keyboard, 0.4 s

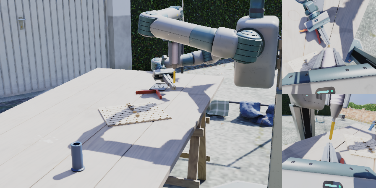R 172 551 1929, 32 31 -90, -94 0 -34, 2. L 176 405 1916, 0 100 0, 100 0 5, 35. Base. Camera 618, 0 29 96, 100 2 0

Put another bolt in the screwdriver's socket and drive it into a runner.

R> a1 w1 x2 L> f11 x35
